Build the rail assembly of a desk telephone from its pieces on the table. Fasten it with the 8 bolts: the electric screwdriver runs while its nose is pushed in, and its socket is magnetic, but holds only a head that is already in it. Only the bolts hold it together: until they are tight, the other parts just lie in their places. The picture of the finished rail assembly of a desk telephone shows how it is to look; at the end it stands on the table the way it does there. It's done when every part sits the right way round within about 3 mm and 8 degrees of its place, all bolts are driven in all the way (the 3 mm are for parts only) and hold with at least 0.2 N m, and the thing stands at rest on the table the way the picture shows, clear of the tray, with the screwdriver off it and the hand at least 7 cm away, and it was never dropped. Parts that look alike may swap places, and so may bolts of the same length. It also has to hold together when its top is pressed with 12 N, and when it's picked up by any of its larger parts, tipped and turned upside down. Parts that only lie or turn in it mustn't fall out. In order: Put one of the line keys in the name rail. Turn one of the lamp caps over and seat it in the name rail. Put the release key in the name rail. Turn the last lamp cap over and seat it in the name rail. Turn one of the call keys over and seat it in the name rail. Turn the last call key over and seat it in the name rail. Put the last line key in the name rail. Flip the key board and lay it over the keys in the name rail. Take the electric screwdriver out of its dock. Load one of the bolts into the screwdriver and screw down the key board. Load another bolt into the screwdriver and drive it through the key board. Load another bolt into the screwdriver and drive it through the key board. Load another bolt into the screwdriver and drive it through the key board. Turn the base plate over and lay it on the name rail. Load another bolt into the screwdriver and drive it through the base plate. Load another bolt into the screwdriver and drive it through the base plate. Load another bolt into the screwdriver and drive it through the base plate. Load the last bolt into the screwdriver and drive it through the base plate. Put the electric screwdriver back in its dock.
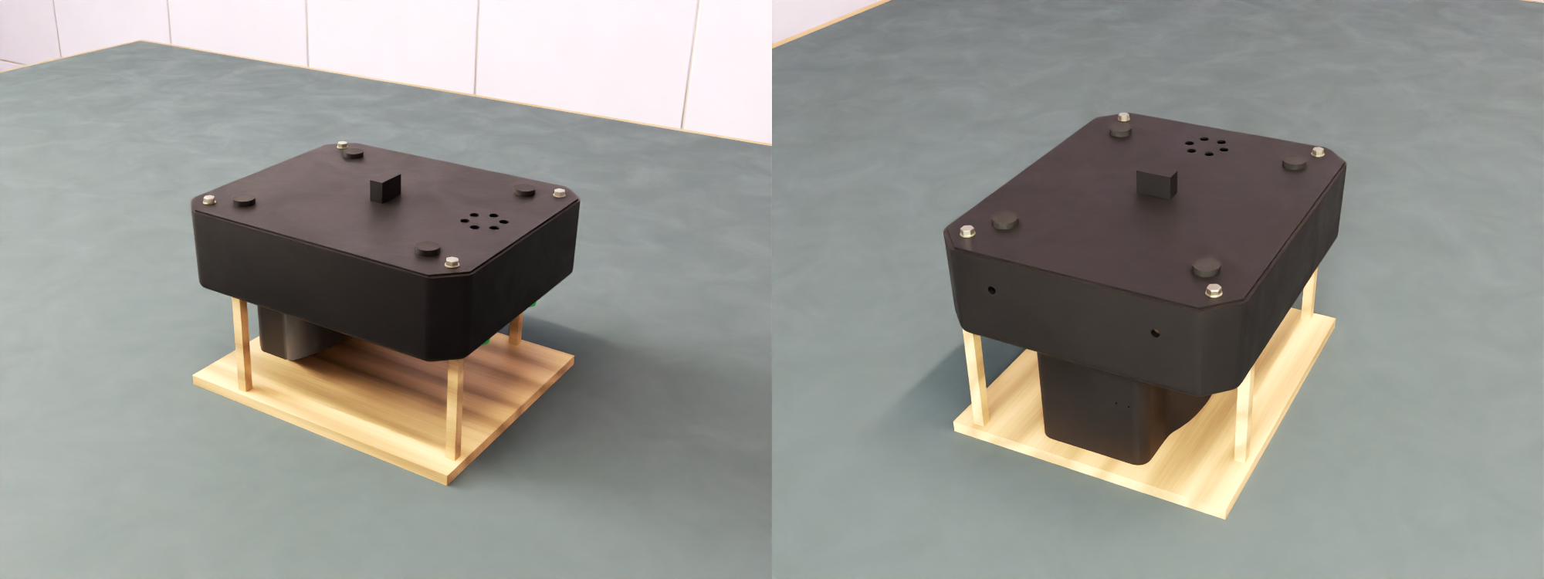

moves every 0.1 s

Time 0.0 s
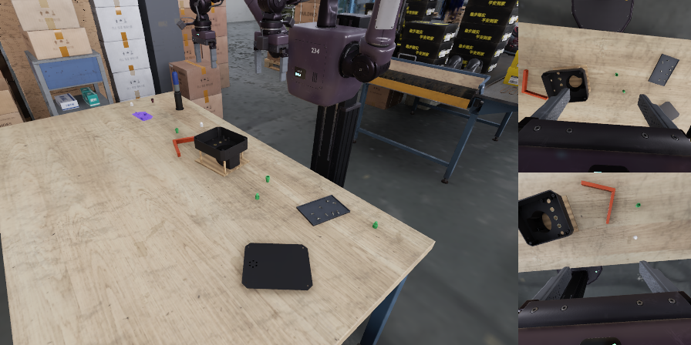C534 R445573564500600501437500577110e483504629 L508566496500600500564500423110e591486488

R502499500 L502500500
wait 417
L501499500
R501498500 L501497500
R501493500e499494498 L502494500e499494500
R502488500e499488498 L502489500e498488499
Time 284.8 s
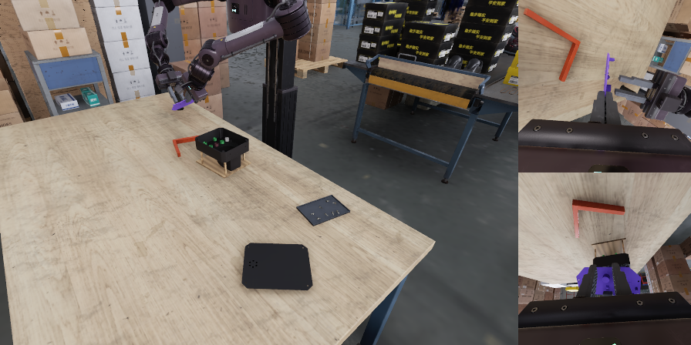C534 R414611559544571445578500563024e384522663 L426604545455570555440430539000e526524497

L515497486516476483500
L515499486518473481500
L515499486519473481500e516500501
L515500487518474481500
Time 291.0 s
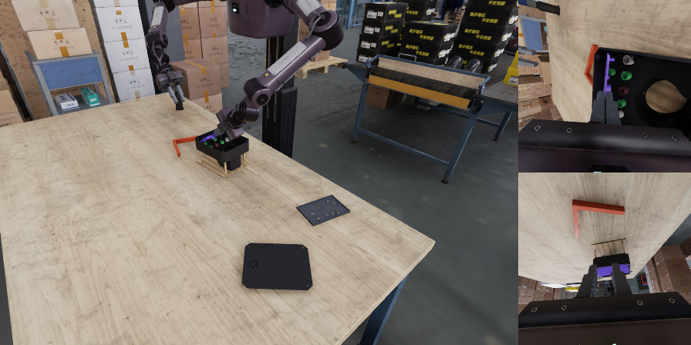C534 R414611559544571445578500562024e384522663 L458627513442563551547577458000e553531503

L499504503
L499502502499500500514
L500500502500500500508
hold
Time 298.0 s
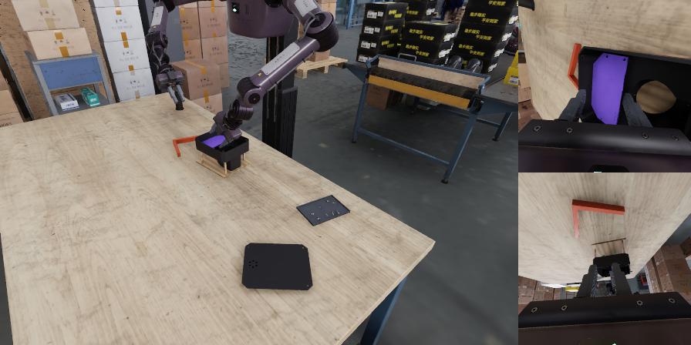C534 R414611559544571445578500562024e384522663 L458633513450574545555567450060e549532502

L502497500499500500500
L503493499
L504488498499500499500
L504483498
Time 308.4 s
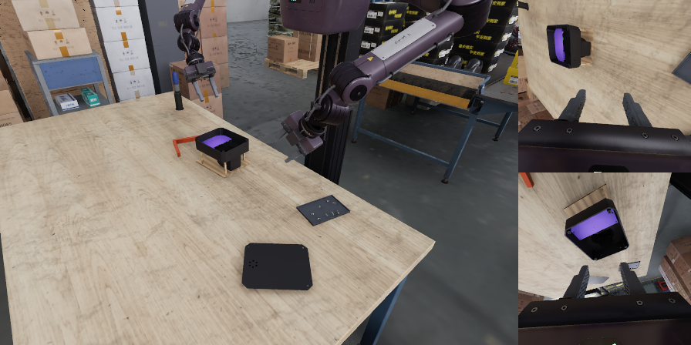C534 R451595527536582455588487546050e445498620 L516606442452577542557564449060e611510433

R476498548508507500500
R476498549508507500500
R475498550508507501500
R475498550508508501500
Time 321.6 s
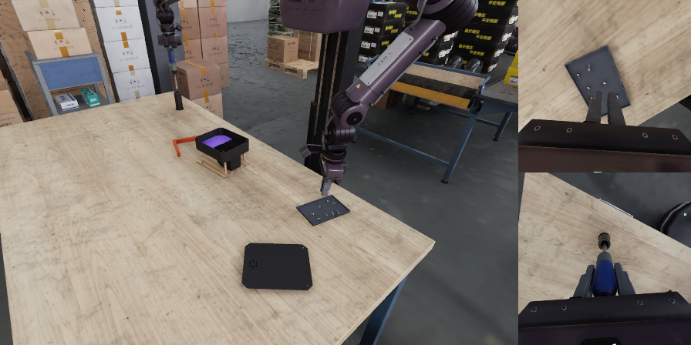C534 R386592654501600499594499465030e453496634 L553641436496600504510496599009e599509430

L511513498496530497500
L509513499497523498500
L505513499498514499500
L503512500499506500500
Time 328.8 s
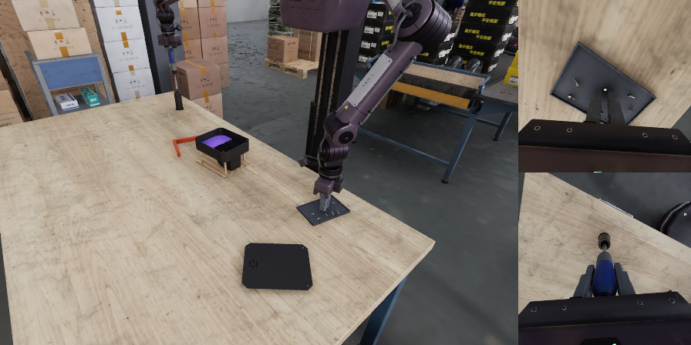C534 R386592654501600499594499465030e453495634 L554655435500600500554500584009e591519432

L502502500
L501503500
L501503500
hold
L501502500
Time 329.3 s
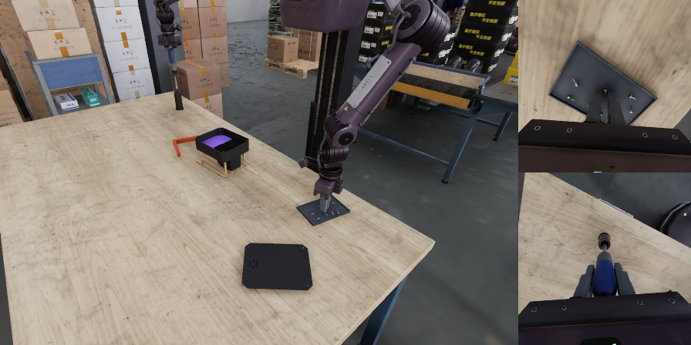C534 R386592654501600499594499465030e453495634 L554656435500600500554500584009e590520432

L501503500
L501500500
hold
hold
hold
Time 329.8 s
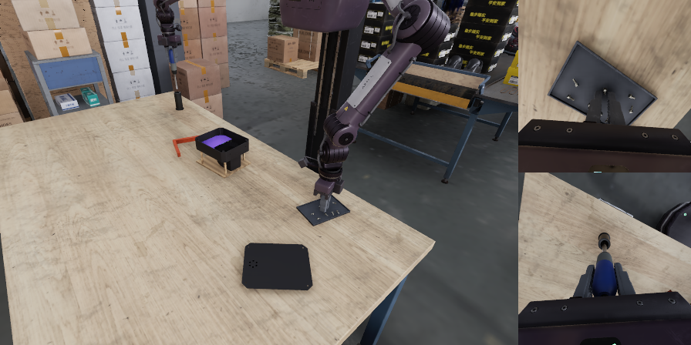C534 R386592654501600499594499465030e453495634 L554656435500600500554500584009e590520432

hold
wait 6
L501501500500500501491
hold
hold
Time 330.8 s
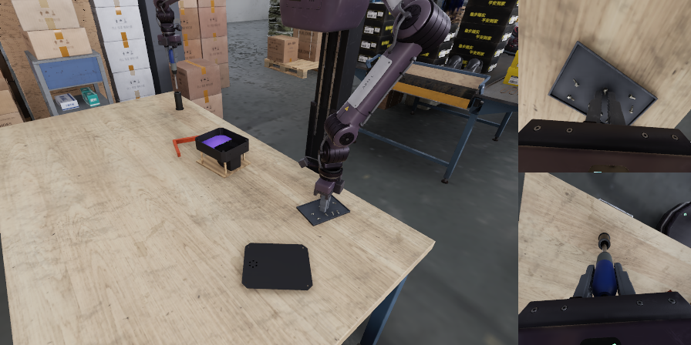C534 R386592654501600499594499465030e453495634 L554656435500600500554501584009e590520432

hold
hold
L502501500500500500505
hold
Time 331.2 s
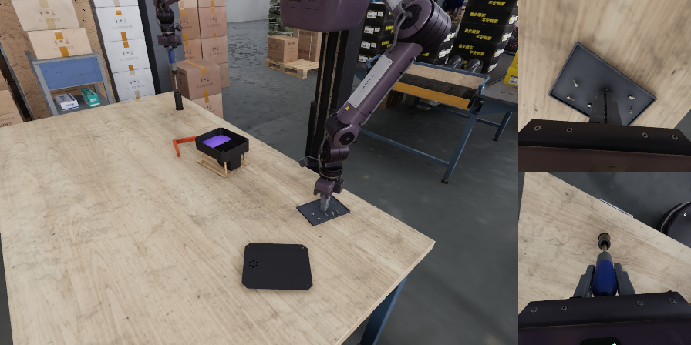C534 R386592654501600499594499465030e453495634 L554656435499600499555501584002e591520432

hold
hold
hold
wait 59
L501500500501500500497
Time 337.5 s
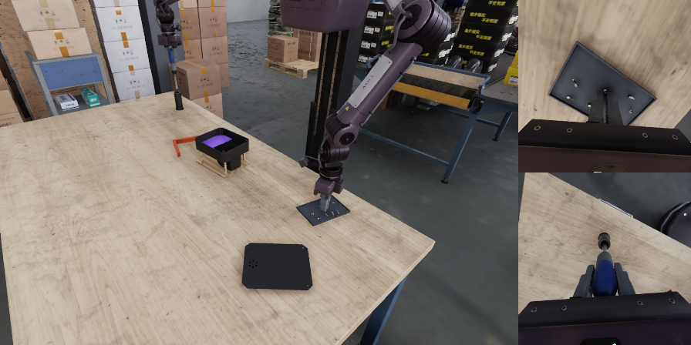C534 R386592654501600499594499465030e453495634 L554656435500600499555501584004e591520432

hold
L501500500500500500500
L501500500500500500508
hold
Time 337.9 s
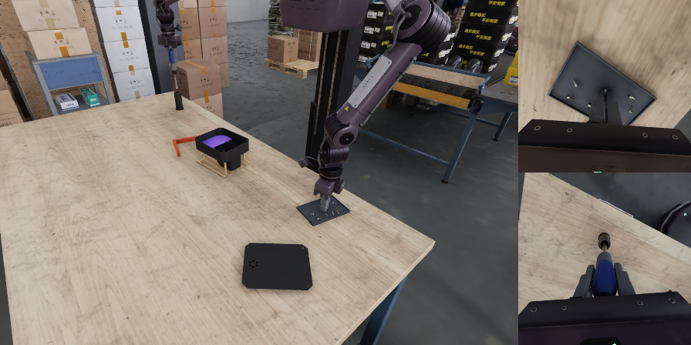C534 R386592654501600499594499465030e453495634 L554656435500600500555500584002e590520432

L501500500500500500497
hold
hold
L501500500500500500508
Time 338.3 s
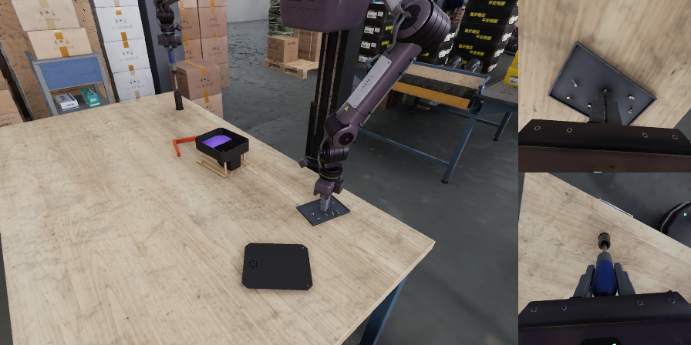C534 R386592654501600499594499465030e453495634 L554656435500600500555500584002e590520432

hold
hold
hold
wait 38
L502499499
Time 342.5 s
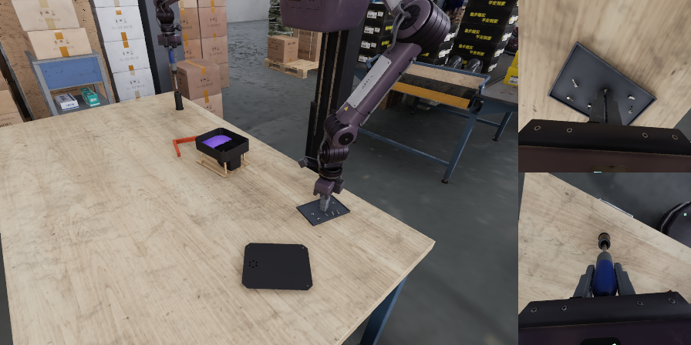C534 R386592654501600499594499465030e453495634 L554656435500600500555500584003e590520432

R504496497 L501497499
R507494494 L500493500500500501500
R512492487500501500500 L498488503501500502500
R519491478 L496484508503500503500
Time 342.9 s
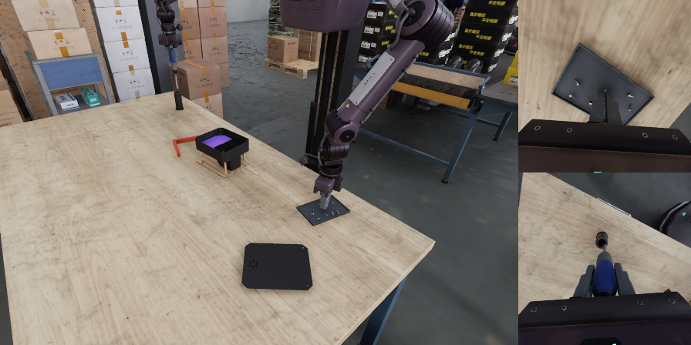C534 R388590651501600500593499465030e457494638 L554653436499600501555500584003e592518432

R525492470500501500500 L489481517506501507500
R529493465499502500500 L481480527509502512500
R531494461499502500500 L474482537513503516500
R532494459500502500500 L468483545516503519500
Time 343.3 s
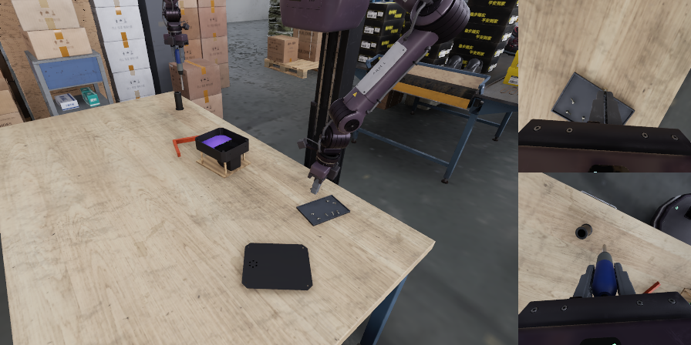C534 R400588636501600499593499462030e468492648 L545645447483597514557498582003e599514431

R533495458500502500500 L465484548517503520500
R534496458499502500500 L464483548517503521500
R535497458499502500500e509503506 L465483549516503522500
R535497458 L466483549516503522500e494516505
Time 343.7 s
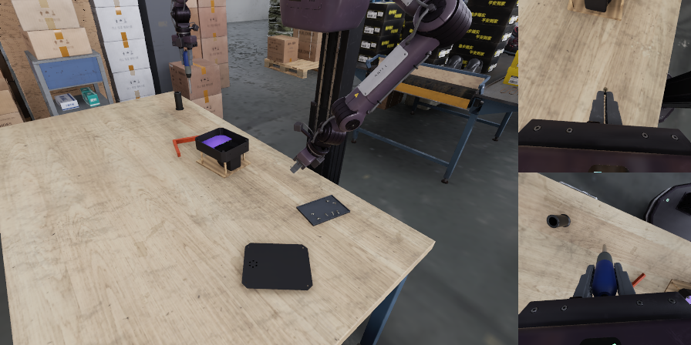C534 R415587617500600500591500459030e474492653 L529637468456581538562497579003e601518433

R534495460500502499500 L466482549516502522500
R532495461e496502498 L467483547516502521500
R532496459500502500500 L472485541514502519500
R532496457 L478487532511501515500
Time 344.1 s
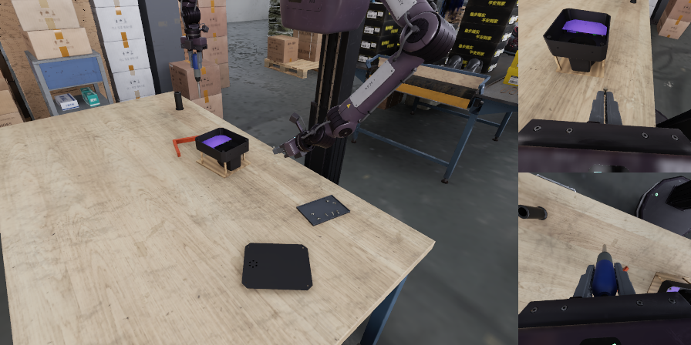C534 R429586600500600500590500457030e473492652 L514630489436553556565499576003e597527436

R533495456499502500500 L486491521507500510500
R534496457 L494495511504500506500
R535495457500502499500 L498497505
R535495458500502499500e471498475 L501500502501500501500
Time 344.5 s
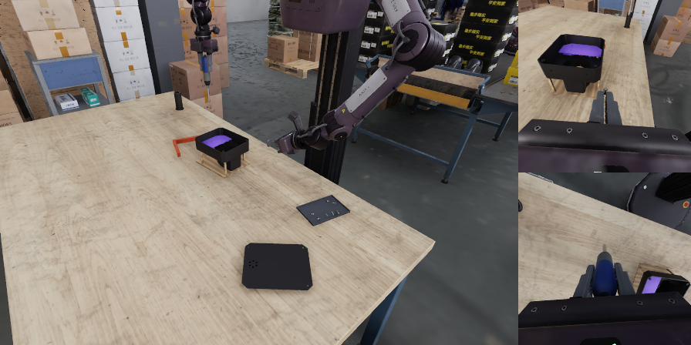C534 R444584580501600500589499454030e465493646 L510627495431542559565500576003e595532439

R533495459500502500500
R532496461500502500500e469498466
R533496461500502500500e468498460
R533495460499502500500 Le500501497
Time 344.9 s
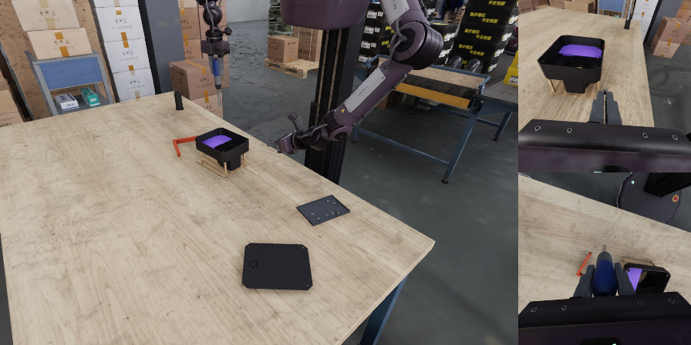C534 R458583562501600500587500452030e451492631 L509627495431541560565500576003e594531440

R534495460499502500500e470499448
R536495460500502500500e471487437
R534495460500502500500e477480430
R535497460500502500500 Le499500501
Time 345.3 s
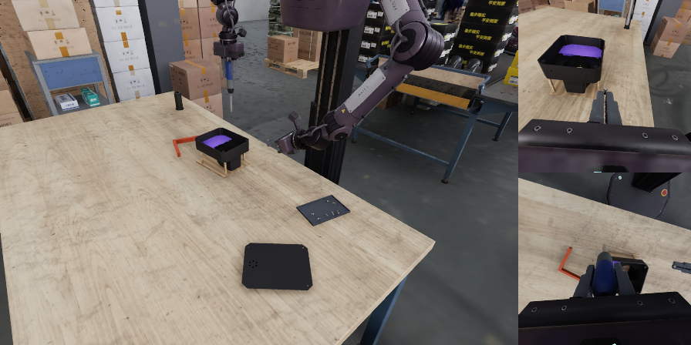C534 R473581544501600500586500449030e440488604 L510627495431541560565499576003e594531440

R532497460500502500500e493490431
R531495461500502500500e501485433
R531494461499502500500e507487438
R532495461499502500500e513487441
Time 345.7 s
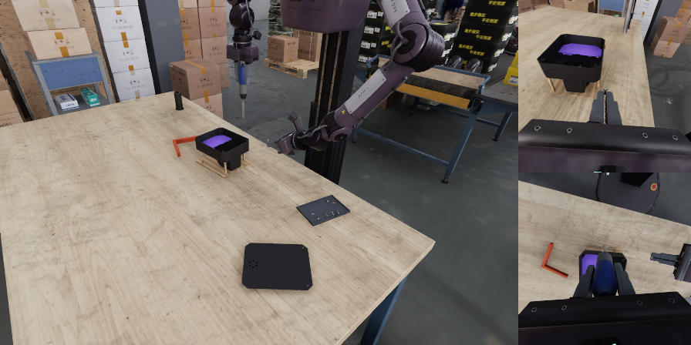C534 R487580526500600500584500446030e440484574 L510628495431541560565499576003e595532439

R531494459499502500500
R531494459500502500500e521497448
R531494459500502499500
R530496461499502500500e527490456
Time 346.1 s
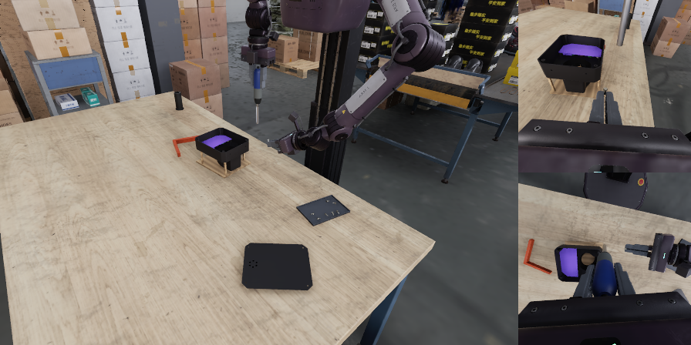C534 R501578507500600501583500444030e449481551 L510628495431541560565500576003e595532439

R525499469
R519503479499501500500e519499476
R511507489
R504508496
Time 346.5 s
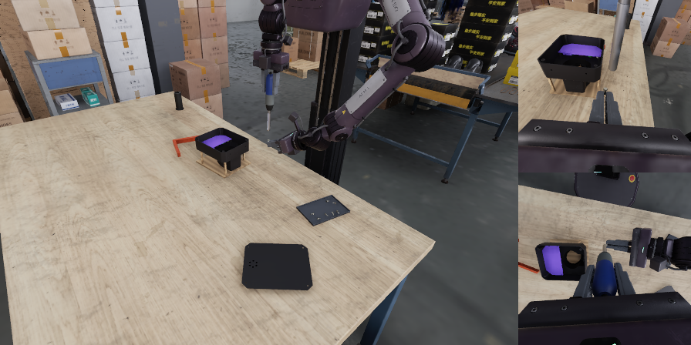C534 R510580496500600500582500442030e458480539 L510628495431541560565500576003e594532439

R501507500
R501505502
hold
hold
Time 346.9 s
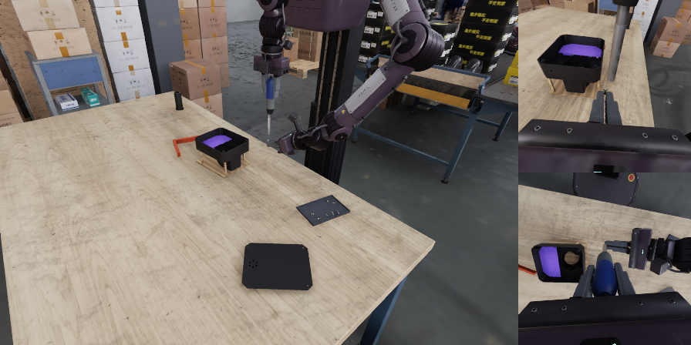C534 R510583496500600500582500442030e458482538 L510628495431541560565500576003e594531439

hold
hold
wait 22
L500499501500500500490
L501497502499500500500
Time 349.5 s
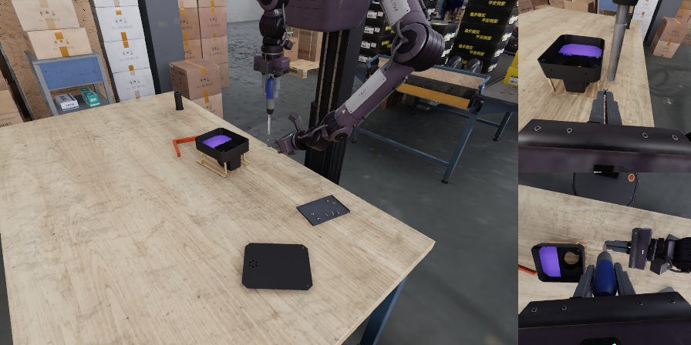C534 R510583496500600500582500442030e458482538 L510628495431541560565499576003e594531439

L501494503
L501493504
L501492504
L501492503
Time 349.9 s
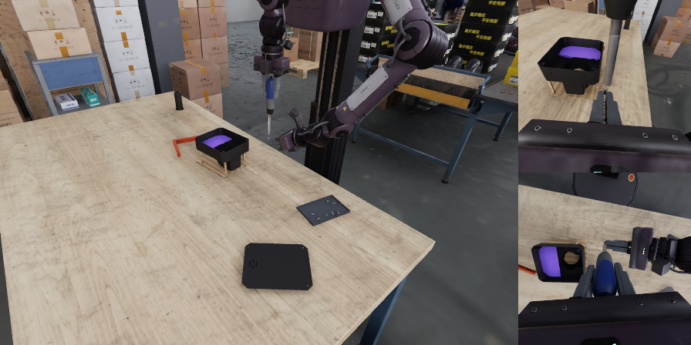C534 R510583496500600500582500442030e458482538 L510625496431542559565500576002e595530438

L501492502
L501494502
L501496502
L501498500
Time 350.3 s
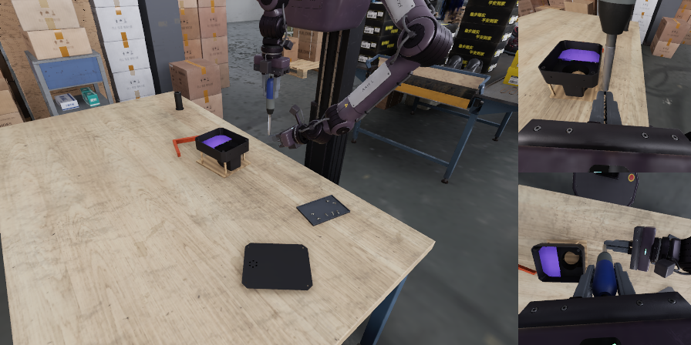C534 R510583496500600500582500442030e458482538 L511623496431542559565500576002e597528438

L501498499
L501499500500500501500
L502499501501500502500
L501499501504500505500
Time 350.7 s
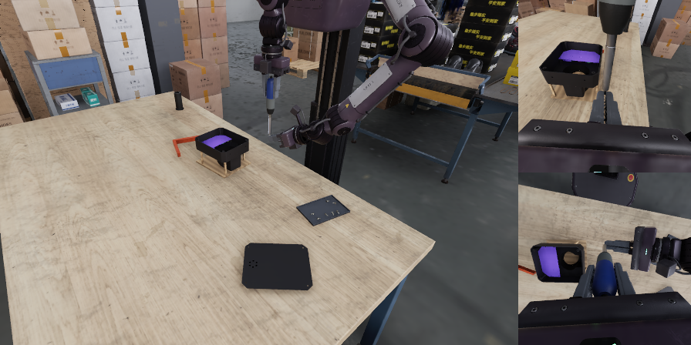C534 R510583496501600499582499442030e458482538 L511622496431540560565500576002e597528438

R500499502501500501500 L500499502507500508500
L500499503508500509500
L499498503507500508500
R499498502500505501500 L499499502504500505500
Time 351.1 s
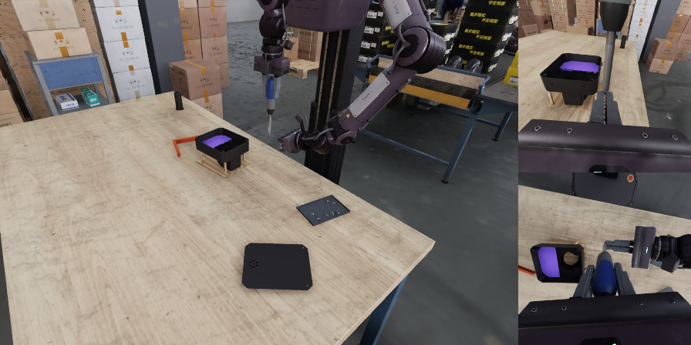C534 R510583496501600500582499442030e458482538 L511622496427524563565500576002e597534442

R499498502500511501500 L499499502
R500499502500514501500
R500499502501517500500 L500499502500500500500
R500498502501518500500
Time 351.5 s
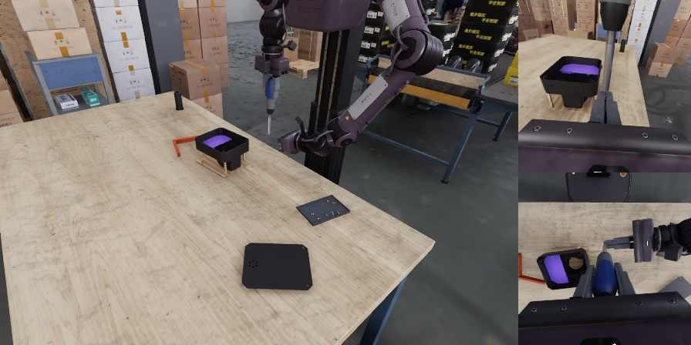C534 R510583496500600500568500426030e458484538 L510622496426522564565500576001e596535442

R500498502500518500500 L500499501
R500499503500518500500
R500499502500518500500
R500498502501517500500
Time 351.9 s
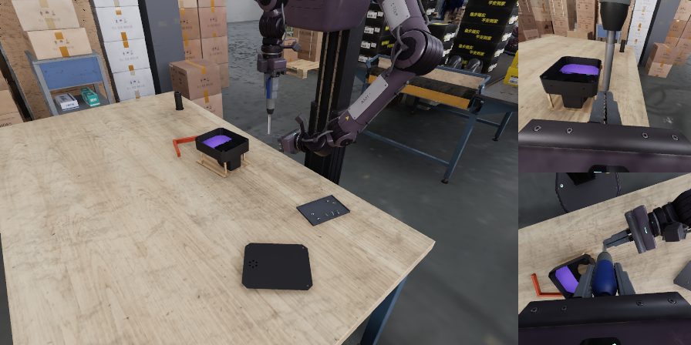C534 R510583496500600500545500411030e457486539 L510622496426522564565500576002e596535442

R501499502501517500500e502497498
R501499502500518501500e503490497
R501499503500518501500
R500499502501518500500e500501501
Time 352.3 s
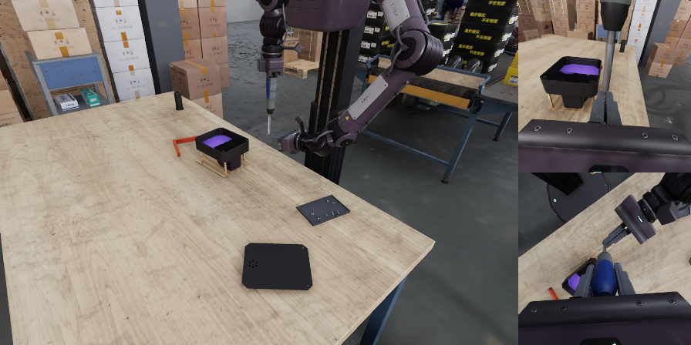C534 R510583496499600500519500402030e457485538 L510622496426522564565500576002e596535442

R500499502501518500500 Le500501499
R500498502500516500500
R500498502500513500500
R501500503501506500500
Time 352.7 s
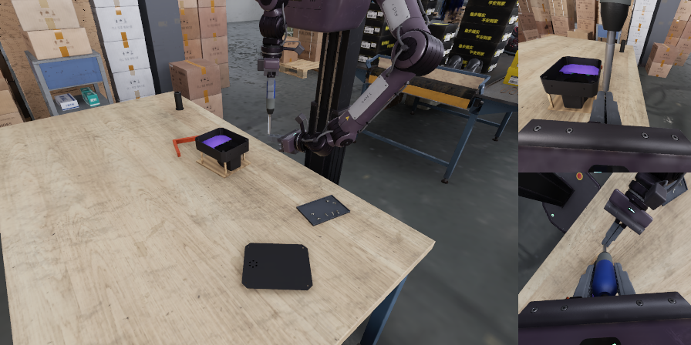C534 R510583496500600500494500400030e457485539 L510622496426522564566500576001e596535442

R501498502501497500500
R501498502500495500500 L500498501
hold
R500499502501499499500
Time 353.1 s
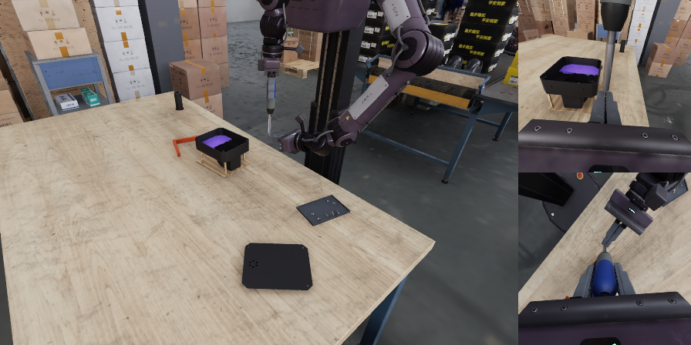C534 R510582496499600500497500400030e457485538 L510622496426522564565500576001e597535442

hold
hold
R501499502500500500500
hold
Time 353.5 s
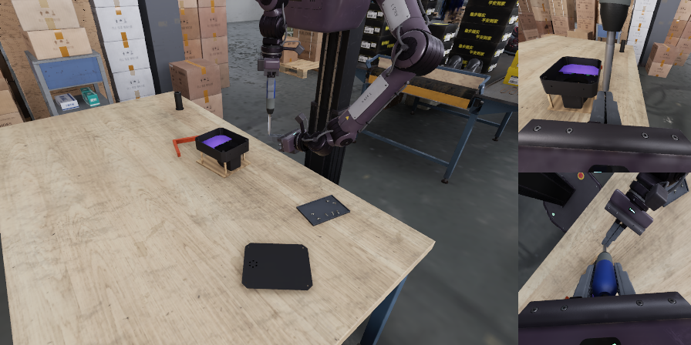C534 R510582496499600500498500400030e457485538 L510622496426522564566500576001e597535442

hold
hold
R500499502
hold
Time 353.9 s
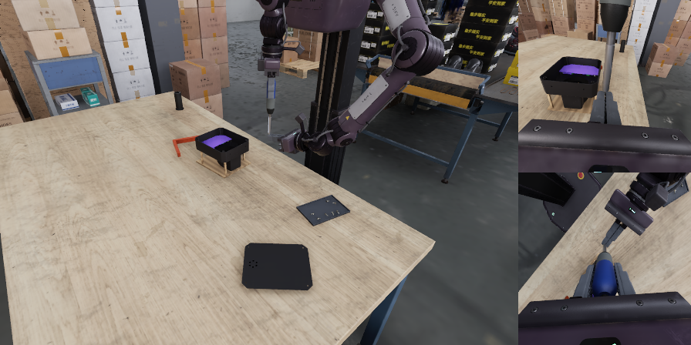C534 R510582496499600500498500400030e457485538 L510622496426522564565500576001e597535442

hold
hold
hold
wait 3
L500500501500500500514
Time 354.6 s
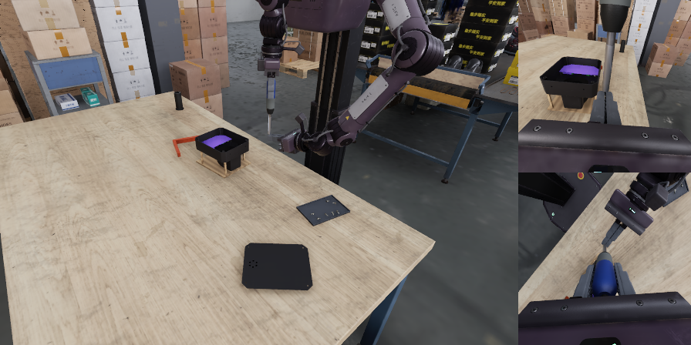C534 R510583496499600500498500400030e457485538 L510622496426522564566500576001e597535442

L500500501500500500508
hold
hold
hold
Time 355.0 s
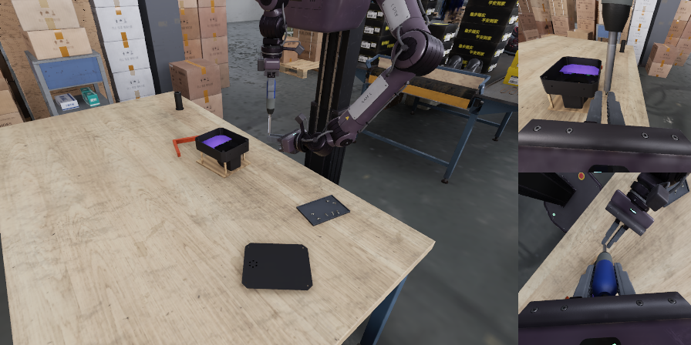C534 R510583496500600501498501400030e457485538 L510622496426522564565500576008e596535442

hold
hold
L502500500
L504501499
R499497502 L507503495501499498500
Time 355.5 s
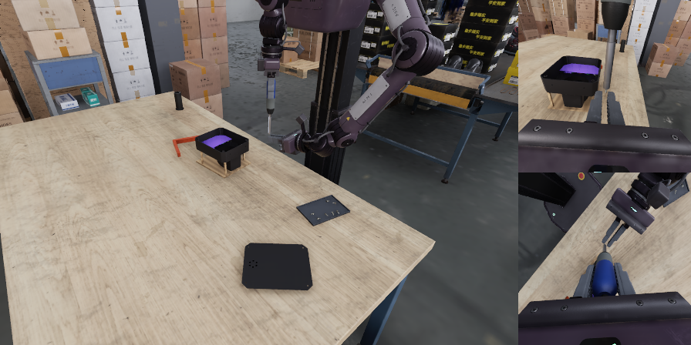C534 R510582496500600501498501400030e457485538 L511622495426522564565500576008e597535442

R497496502 L511504492502498495500
R489496503e495493507 L513506489505496489500
R479496504499501500500e492486512 L514508487509494482500
R467498506 L516508485512492475500
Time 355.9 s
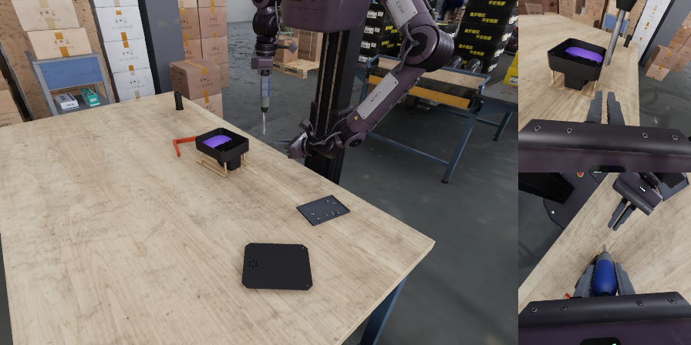C534 R503581497500600500497500400030e455482542 L517625490427531561557478579008e601532441

R457501508500501500500e484492525 L517508484514489469500
R451503509500502500500 L517509484514486468500
R449501508500502500500 L517508483513485470500
R450500507500502501500 L518508483513483470500
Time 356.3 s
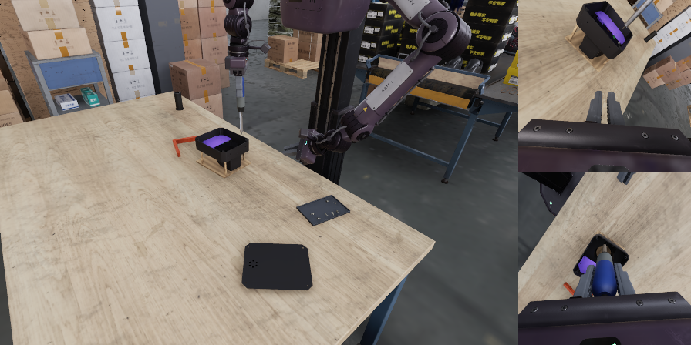C534 R481583500500600500494500400030e447479554 L525629482434552555519441578008e607525438

R453501507 L519509483512481469500
R453502509500501500500 L520509483512479470500
R450503510500502500500 L519508482511477471500
R452504509 L519508482510475471500e504489498
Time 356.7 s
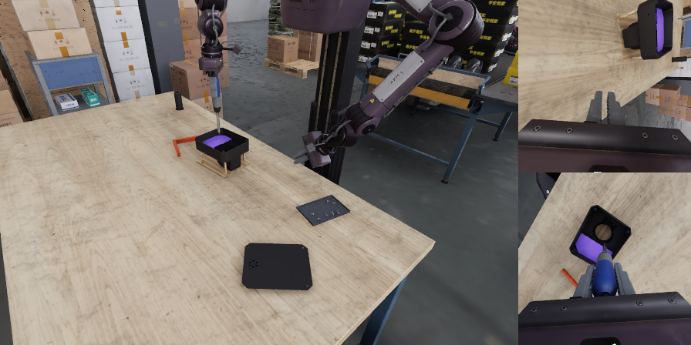C534 R459584503500600501492501400030e443479565 L534633473446571546464431563008e612520437

R456504508500502501500 L519507482509473472500
R467505506 L519507482507472473500
R477506505 L520507482506471474500
R488504504 L520507482505469476500
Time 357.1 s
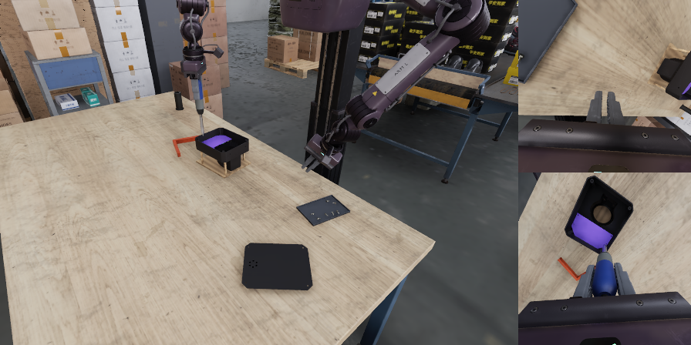C534 R446587505500600501491500400030e441480569 L542637465460585533418451529008e614516437

R496503503 L520507482503468477500
L520507482502467478500
R501500501 L520507482500466479500
L520507482499467481500
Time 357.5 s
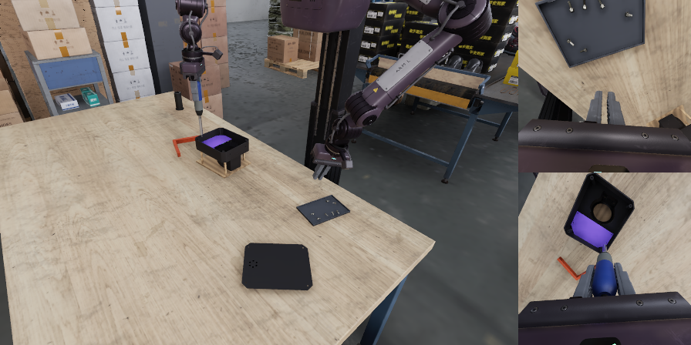C534 R445588505499600501491500400030e441481569 L551640456477595519404481480008e615515437

L519506483498468484500
R500498501 L518506482496467485500
L519507482494467485500e492505499
L517508485494471488500
